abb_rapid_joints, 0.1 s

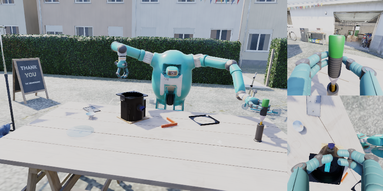R joints 99 95 -86 108 107 -87 -121, 396 -392 294, -1 0 -100, -89 45 1, 10, tips 0 -14 129, 12 13 131, -12 13 130. L joints 80 67 -119 61 -35 -41 -103, 697 584 219, 95 29 -7, 29 -96 2, 29, tips 0 24 145, 12 -22 146, -12 -23 146. Torso joints 487. Base. Camera 1961 39 587, -95 -15 -26, -16 99 3
T_ROB_R: MoveAbsJ [99.1,95.2,-86.3,107.6,107.2,-87.0,-121.0], vmax, fine, tool0;
T_ROB_R: g_MoveTo 9.7;
T_ROB_R: Set_thumb [0.0,-13.9,129.2];
T_ROB_R: Set_index [11.5,13.0,130.6];
T_ROB_R: Set_middle [-11.5,12.6,130.5];
T_ROB_L: MoveAbsJ [79.8,66.9,-119.5,60.9,-35.1,-40.5,-102.9], vmax, fine, tool0;
T_ROB_L: g_MoveTo 29.0;
T_ROB_L: Set_thumb [0.0,23.8,144.6];
T_ROB_L: Set_index [11.5,-22.1,145.8];
T_ROB_L: Set_middle [-11.5,-22.6,145.7];
Set_torso [487.1];
Set_base [0.0,0.0,0.0];

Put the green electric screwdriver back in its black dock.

T_ROB_R: MoveAbsJ [99.0,95.2,-86.4,107.6,107.2,-86.9,-121.0], vmax, fine, tool0;
T_ROB_R: Set_index [11.5,12.7,130.9];
T_ROB_R: Set_middle [-11.5,12.9,130.6];
T_ROB_L: MoveAbsJ [78.2,65.6,-119.1,59.4,-35.6,-41.2,-101.9], vmax, fine, tool0;
T_ROB_L: g_MoveTo 14.1;
T_ROB_L: Set_thumb [0.0,4.3,137.3];
T_ROB_L: Set_index [11.5,-3.7,139.9];
T_ROB_L: Set_middle [-11.5,-7.2,140.6];
